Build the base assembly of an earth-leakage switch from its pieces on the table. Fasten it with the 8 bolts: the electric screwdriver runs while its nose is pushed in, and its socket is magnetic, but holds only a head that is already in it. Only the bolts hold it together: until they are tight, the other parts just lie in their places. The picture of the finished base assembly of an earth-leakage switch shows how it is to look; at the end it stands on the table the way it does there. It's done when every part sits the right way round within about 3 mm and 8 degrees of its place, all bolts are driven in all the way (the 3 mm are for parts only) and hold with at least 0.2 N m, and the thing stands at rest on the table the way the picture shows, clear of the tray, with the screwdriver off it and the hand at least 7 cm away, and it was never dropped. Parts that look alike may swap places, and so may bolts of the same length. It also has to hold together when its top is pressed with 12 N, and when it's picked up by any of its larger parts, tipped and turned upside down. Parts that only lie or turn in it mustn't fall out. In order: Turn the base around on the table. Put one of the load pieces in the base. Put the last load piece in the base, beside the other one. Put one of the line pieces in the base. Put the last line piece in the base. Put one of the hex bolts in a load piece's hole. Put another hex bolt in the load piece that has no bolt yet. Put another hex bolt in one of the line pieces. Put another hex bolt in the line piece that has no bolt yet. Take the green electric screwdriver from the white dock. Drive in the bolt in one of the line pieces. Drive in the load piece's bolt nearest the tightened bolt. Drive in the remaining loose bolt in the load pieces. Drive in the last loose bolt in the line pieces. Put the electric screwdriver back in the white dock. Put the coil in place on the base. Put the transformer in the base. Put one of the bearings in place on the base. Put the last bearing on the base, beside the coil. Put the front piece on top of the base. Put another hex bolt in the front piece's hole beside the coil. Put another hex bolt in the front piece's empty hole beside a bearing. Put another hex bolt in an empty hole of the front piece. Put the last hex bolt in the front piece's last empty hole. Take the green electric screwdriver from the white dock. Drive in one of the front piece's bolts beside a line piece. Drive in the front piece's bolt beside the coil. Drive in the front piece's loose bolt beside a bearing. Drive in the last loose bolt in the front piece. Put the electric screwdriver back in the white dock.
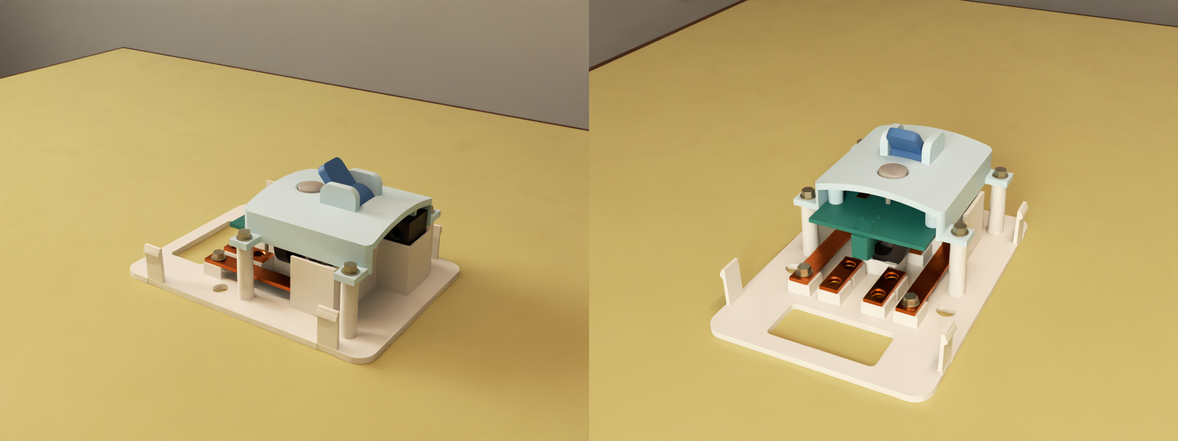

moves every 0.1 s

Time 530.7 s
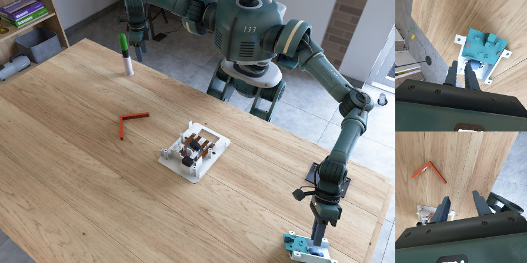C548 R443692526501600500516500599052e427655597 L589726343487580441514560579017e632680441

L502505482495505498500
L501502491497502499500
hold
L500500499
hold
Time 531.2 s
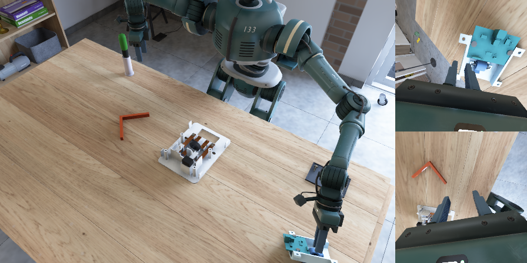C548 R443692526501600500516500599052e427655597 L589727339487578439517563576017e630682440

hold
hold
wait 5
L499503498
L499507496
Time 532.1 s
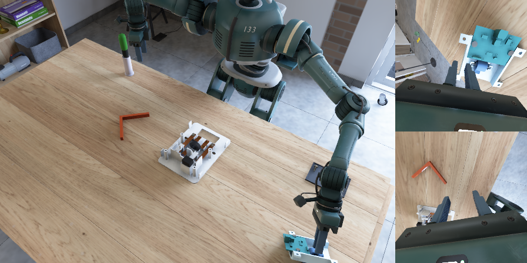C548 R443692526501600500516500599052e427655597 L589728339487578439517563576017e629682440

L498512494500501500500e493501497
L498516492
L498516491499500500500
L498514493
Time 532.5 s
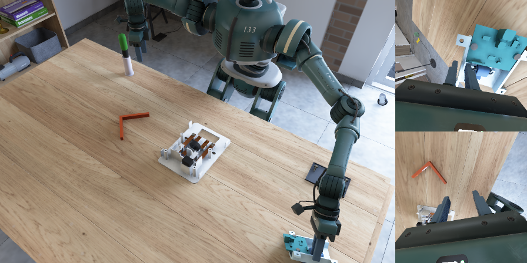C548 R443692526501600500516500599052e427655597 L588734335486578438518563575017e625683438

L499510495
L499506497
L499503498
hold
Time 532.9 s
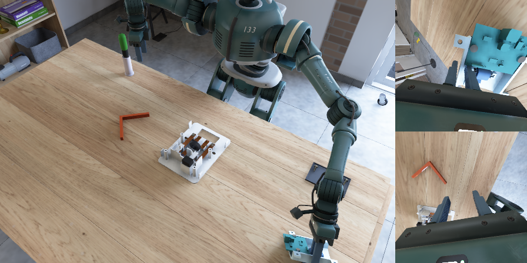C548 R443692526501600500516500599052e427655597 L588737334487577438518563575017e623685437

hold
L500500500500500500483
hold
hold
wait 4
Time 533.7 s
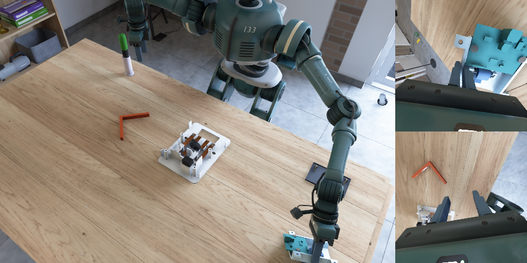C548 R443692526501600500516500599052e427655597 L588736334486577438518563575006e622685437

hold
hold
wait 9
R500500500500500500510
R501500498500500499500 L500499500
